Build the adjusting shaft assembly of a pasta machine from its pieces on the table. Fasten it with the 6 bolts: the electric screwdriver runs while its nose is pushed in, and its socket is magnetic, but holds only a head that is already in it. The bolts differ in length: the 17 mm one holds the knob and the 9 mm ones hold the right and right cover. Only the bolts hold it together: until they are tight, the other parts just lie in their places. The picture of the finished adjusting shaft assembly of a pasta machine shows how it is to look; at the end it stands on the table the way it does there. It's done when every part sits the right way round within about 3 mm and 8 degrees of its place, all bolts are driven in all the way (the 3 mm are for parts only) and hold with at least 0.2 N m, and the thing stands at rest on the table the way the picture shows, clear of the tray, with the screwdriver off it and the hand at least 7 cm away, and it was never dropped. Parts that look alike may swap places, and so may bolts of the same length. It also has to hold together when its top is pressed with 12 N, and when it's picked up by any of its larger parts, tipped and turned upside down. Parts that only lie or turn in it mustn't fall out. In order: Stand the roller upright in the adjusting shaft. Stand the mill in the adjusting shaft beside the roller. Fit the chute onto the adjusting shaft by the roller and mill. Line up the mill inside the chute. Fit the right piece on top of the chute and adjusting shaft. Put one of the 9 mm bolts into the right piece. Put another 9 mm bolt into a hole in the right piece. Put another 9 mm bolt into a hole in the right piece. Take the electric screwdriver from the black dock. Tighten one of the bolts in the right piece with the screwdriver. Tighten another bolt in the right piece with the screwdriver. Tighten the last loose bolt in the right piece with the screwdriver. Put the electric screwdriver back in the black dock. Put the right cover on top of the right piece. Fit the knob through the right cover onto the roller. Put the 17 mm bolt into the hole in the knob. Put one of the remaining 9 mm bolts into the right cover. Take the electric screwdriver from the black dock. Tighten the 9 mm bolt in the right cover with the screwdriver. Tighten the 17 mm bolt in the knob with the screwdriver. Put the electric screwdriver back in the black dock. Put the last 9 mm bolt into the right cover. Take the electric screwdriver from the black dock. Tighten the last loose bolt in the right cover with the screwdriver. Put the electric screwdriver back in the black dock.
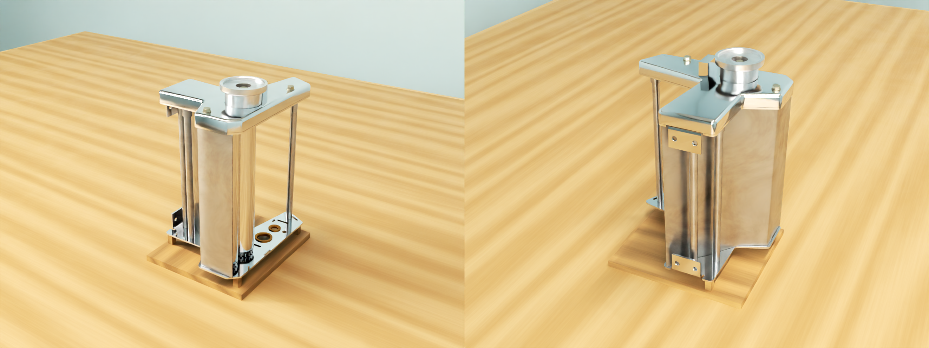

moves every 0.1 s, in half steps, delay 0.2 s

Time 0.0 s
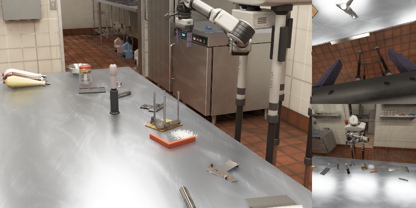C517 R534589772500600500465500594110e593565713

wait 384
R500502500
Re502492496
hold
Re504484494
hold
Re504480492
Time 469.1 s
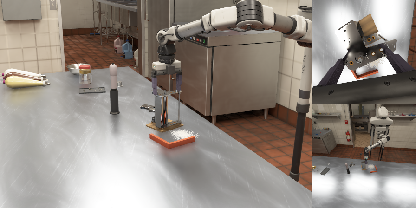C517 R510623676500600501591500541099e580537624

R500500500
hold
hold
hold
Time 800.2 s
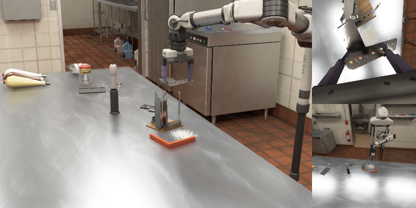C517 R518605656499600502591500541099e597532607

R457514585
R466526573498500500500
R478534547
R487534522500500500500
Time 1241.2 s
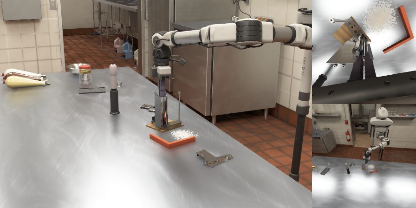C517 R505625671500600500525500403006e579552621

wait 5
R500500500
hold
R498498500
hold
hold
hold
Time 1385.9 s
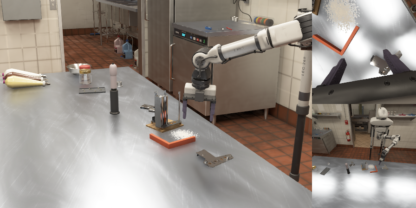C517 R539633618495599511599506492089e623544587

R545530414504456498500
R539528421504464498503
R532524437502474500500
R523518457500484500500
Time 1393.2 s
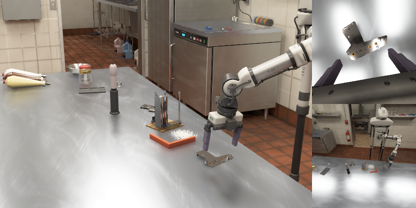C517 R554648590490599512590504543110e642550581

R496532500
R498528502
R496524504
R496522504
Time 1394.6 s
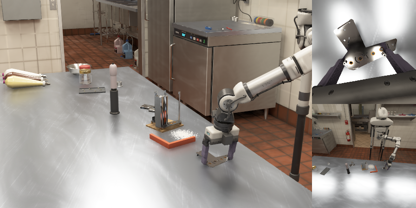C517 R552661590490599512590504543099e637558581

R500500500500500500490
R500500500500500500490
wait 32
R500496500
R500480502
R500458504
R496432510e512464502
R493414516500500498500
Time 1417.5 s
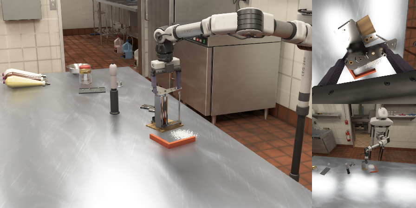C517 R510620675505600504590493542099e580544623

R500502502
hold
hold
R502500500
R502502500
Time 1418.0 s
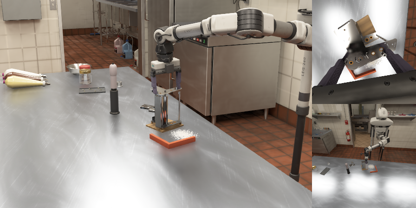C517 R510621675505600504590493542099e580544623

hold
hold
R500500500
R500502500
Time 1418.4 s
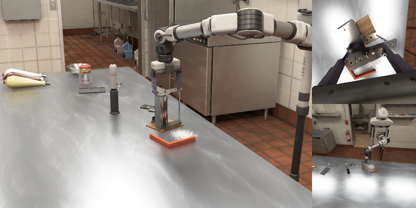C517 R510621675505600504590494542099e580544622

hold
hold
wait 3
Re500486504
hold
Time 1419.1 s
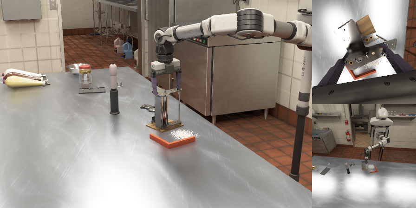C517 R510621675505600504590493542099e580544623

hold
R500500500500500502500
R500500500498500504500
R500500500494500506500
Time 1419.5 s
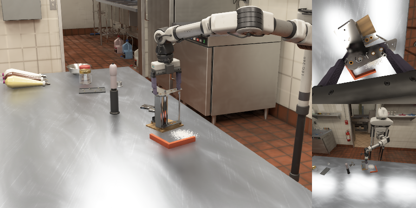C517 R510621675505600504590494542099e580542623

R500500500494500506500
R500502500496502504500
R500504500498506502500
R500504500500508500500
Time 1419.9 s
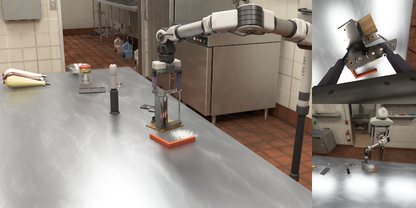C517 R510621675501600501591499542099e580541623

R500504500500506500500
R500502500500504500500
R500502500
R500504500
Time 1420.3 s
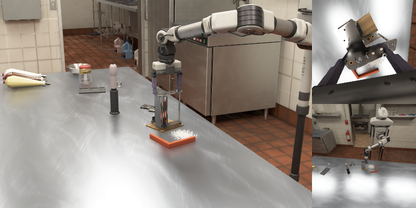C517 R510622675501600500592499538099e580541623

hold
R500502500
hold
hold
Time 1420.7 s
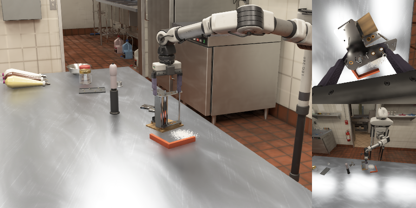C517 R510623675501600500593499538099e580542623

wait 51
R500500500
R500502500
hold
R500502500
hold
hold
hold
R500502500
hold
hold
hold
hold
hold
hold
hold
hold
hold
hold
hold
hold
hold
hold
hold
hold
hold
hold
hold
hold
hold
hold
hold
hold
hold
hold
hold
hold
hold
hold
hold
hold
hold
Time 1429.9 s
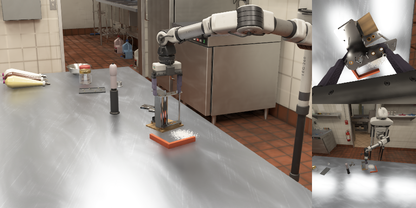C517 R510623675500600500593500538099e580542623

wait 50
R500502500500496500500
R500500500
R500500500500496500500
R500500500500496500500
R500500500500496500500
hold
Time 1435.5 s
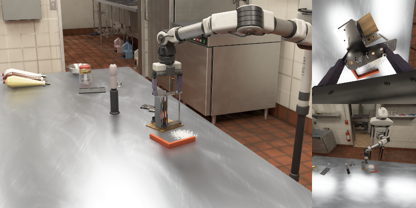C517 R510623675500600500592500540099e580541623

hold
hold
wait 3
Re500488506
hold
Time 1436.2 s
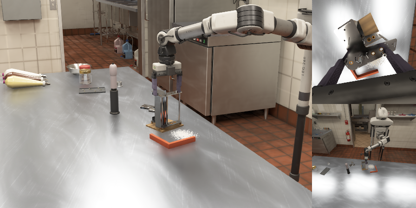C517 R510623675500600500591500541099e580541623

hold
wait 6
R500500500500496498500
R500502500498494498500
hold
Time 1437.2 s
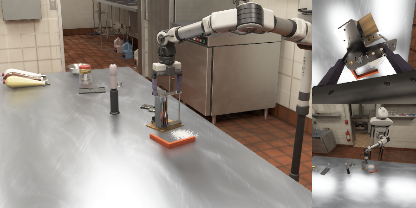C517 R510623675500600500591500541099e580540624

R500502498498498498500
hold
R500504500500502500500
R500504500500504500500
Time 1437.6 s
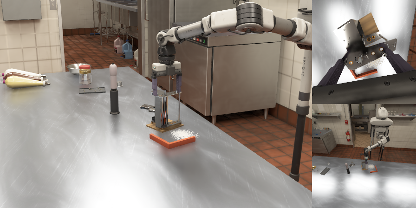C517 R510624675501600499590499544099e580540625

R500502498500506498500
R500502500500508498500
R500502500500506500500
hold
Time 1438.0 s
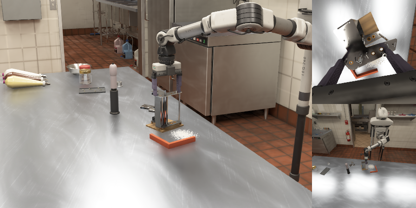C517 R510624675501600499591499542099e580540625

hold
R500502500500498500500
R500502502500494500500
R500502502500494498500
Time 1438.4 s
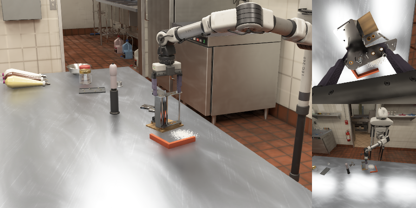C517 R510624675501600499592500540099e580540625

R500502502500494498500
R500502500502494500500
R500502500
R500502500500500498500
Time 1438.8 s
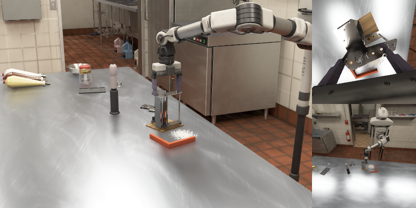C517 R510624675501600499590500543099e580540625

R500502502500502498500
R500502502500504500500
R500502500500508500500
R500502500502508498500
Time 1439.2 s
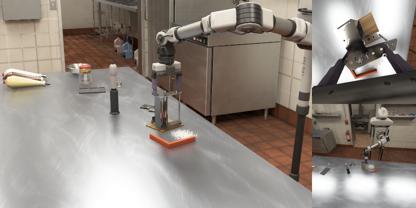C517 R510624675501600499590500544099e580540625

R500502502502506498500
R500502502
R500502502500500500500
R500502502500498500500
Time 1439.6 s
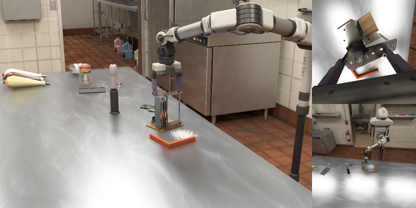C517 R510624675501600499592499540099e580540625

R500502502500496500500
R500502502500494498500
R500502500500492498500
hold
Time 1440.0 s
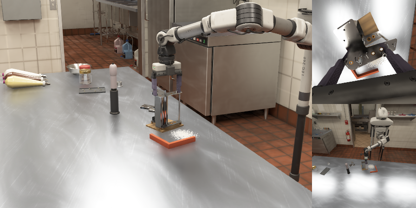C517 R510624675501600499591500541099e580540625

R500500500502496500500
R500500500500500500500
hold
hold
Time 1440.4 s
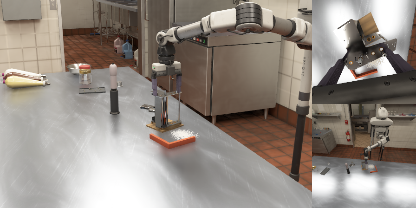C517 R510624676501600499590499543099e580540625

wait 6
R500504498
R500506498
R500508498500500498500
R500510498500502498500
R500510498498504498500
R500510498498504498500
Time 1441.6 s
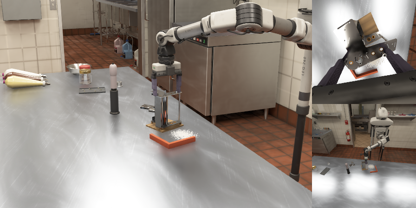C517 R510624675501600499590499543099e579540625

R500510498498502498500
R500510498498498498500
hold
R500510498498498498500
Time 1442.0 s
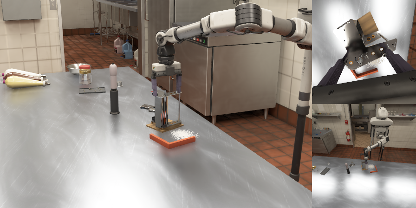C517 R510624675502600498591499541099e579540626

hold
R500510498500500498500
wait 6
Re498496504
hold
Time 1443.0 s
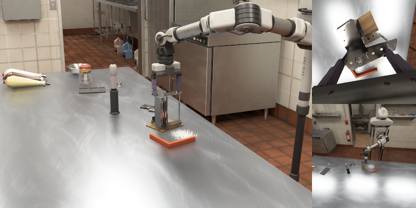C517 R510624675503600497591499542099e579540626

hold
hold
R500508498
R502504500
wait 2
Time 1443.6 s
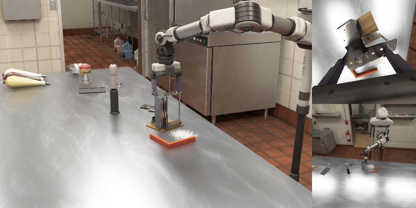C517 R510624675503600497591499542099e579539627

R502502500
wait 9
R500502500500500498514
hold
hold
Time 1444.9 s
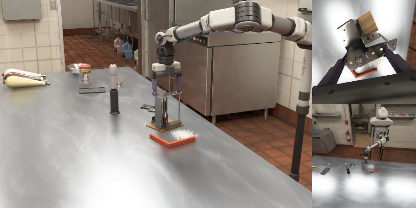C517 R510624675503600497591499542099e579539627

hold
hold
hold
hold
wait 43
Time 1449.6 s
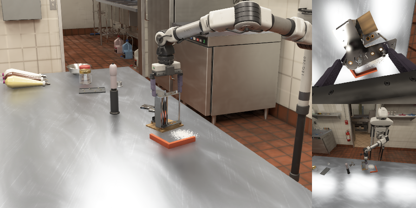C517 R510624675504600497591498542110e579539627

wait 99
R500496498
R500480498
R500460494
R500442486502502502500
R499428472502506502500
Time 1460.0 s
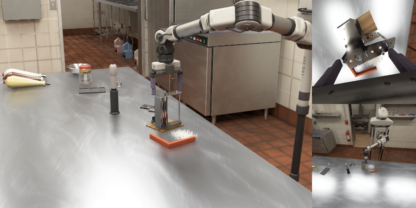C517 R510621675504600497591498542110e579538627

R499420462502508502500e529472475
R499422460504506502500e529486467
R499430464504506502500
R499442470502504502500e517500475
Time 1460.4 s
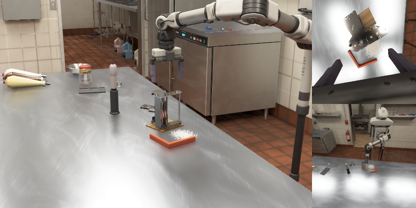C517 R510606669502600498592499538110e584532623

R501458480500504502500e511510480
R502476486
R500490494
hold
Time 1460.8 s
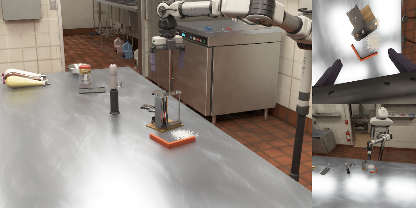C517 R510594663500600500594500535110e588532618

hold
hold
R500500500
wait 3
B500498500
B501496500
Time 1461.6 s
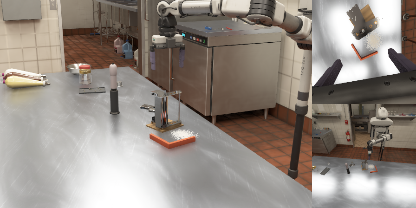C517 R510593663500600500594500535110e588531617

B501493500
B502491500
B502488500
B503486500
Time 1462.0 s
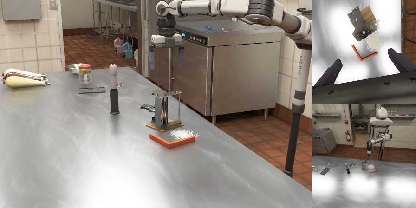C517 R509593664500600500594500535110e587531619

B503484500
B504481500
B504479500
B504477500
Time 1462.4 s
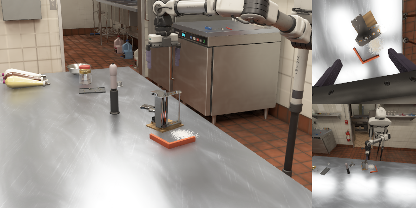C517 R506593670500600500594500535110e584531624

B504475500
B505473500
B506471500
B506469500
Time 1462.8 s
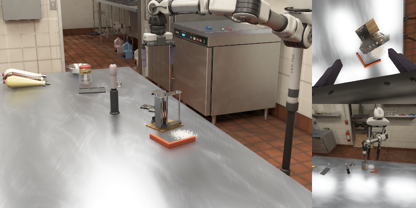C517 R501593679500600500594500535110e579531632

B506467500
B506465500
B507464500
B507462500
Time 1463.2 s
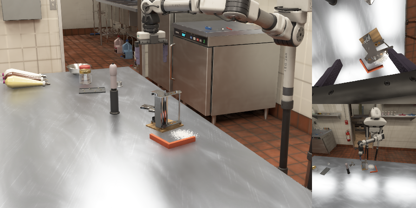C517 R493593691500600500594500535110e572531644

B507461500
B507460500
B508459500
B508457501
